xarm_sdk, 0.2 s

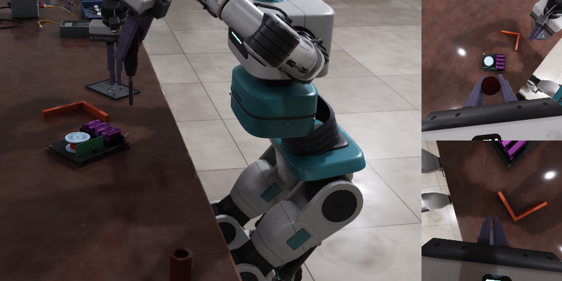R 449 -149 96, -1 -7 -100, 98 -22 1, 8. L 451 186 282, 32 -28 -91, -65 -76 1, 38. Base. Camera 589 1675 758, -20 -88 -42, -98 21 4
right.set_servo_cartesian([449.1, -149.3, 96.1, 179.5, 4.3, 77.3])
right.set_gripper_position(53)
left.set_servo_cartesian([450.7, 186.0, 282.2, 179.6, -25.1, -40.7])
left.set_gripper_position(249)
base.move(0.0, 0.0, 0.0)

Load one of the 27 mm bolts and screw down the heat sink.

right.set_servo_cartesian([443.7, -97.8, 92.1, 179.7, 4.2, 74.1])
right.set_gripper_position(60)
left.set_servo_cartesian([450.9, 185.2, 280.8, 179.9, -24.8, -40.8])
left.set_gripper_position(170)
